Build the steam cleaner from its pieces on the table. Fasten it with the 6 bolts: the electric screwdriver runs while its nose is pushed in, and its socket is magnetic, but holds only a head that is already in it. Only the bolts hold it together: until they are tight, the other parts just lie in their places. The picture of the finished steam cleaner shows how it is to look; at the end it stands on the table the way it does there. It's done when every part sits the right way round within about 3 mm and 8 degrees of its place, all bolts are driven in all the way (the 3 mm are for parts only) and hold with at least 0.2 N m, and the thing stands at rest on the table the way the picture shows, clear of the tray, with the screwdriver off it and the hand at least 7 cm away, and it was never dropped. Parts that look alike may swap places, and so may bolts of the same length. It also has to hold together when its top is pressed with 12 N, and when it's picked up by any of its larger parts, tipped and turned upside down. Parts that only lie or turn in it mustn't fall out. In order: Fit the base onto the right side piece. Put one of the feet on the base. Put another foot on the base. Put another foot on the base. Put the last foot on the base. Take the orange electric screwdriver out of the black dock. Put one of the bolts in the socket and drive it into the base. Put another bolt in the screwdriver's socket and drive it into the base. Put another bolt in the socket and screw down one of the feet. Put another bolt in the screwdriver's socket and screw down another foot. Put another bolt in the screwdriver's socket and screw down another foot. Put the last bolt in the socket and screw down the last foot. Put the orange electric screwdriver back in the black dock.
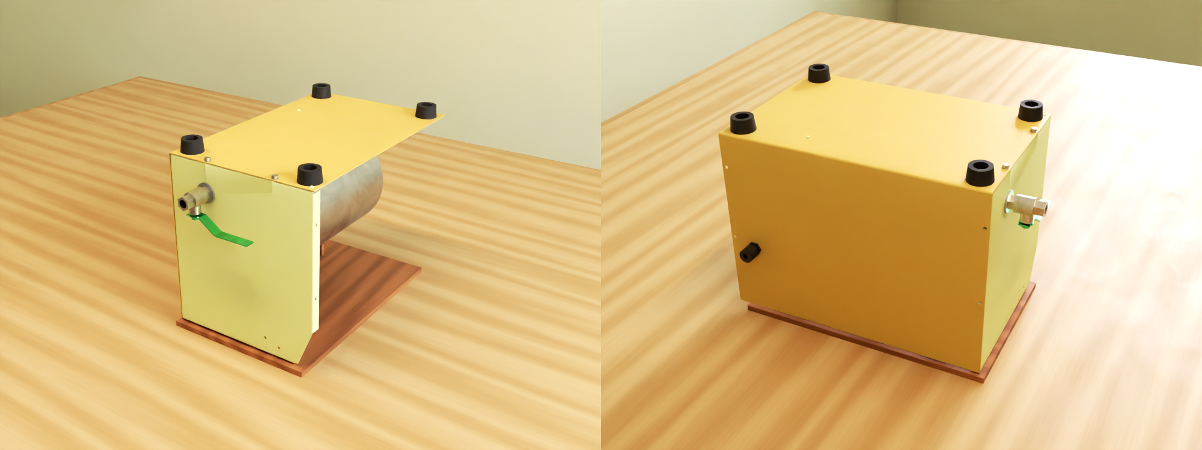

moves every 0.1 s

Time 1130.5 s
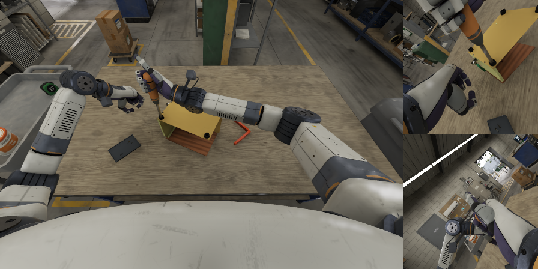C558 R441582349409485462464483592000t567594579i521537574m505532568r489529565l472541573e569593315 L427626359499600500434499425005t518467606i518439608m506456574r490460566l479461560e385607271 E500558

R500499501 L486520494501485500500t500499500
R500498501 L485522493501483500500
R500496501 L485523493501482500500
R500495500 L485524494500481500500
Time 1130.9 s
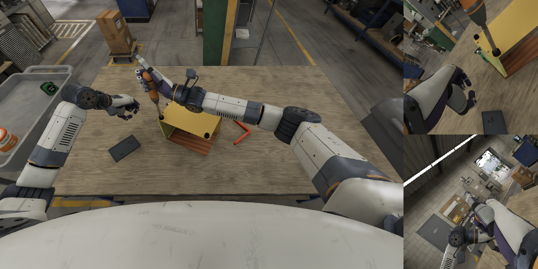C558 R441581350409485462465484592000t567594579i521537574m505532568r489529565l472541573e569592315 L421635357499600501452500412004t518467606i518439608m506456574r490460566l479461560e384610262 E500558

R500493500 L485524495500482500500
R500491499 L484524494501482500500
R500492499 L484524493501482500500i500501499
R500493499 L484524494501481500500
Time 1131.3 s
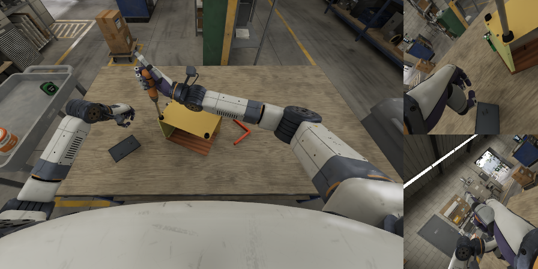C558 R441578349409484462465484592000t567594579i521537574m505532568r489529565l472541573e569592315 L415644354500600501476501403004t518467606i518439608m506456574r490460566l479461560e385614254 E500558

R500494500 L485523496501481501500i500501500
R500494501 L486523496501482501500
R500494500 L486522495500482501500
R500494499 L486522494500482500500
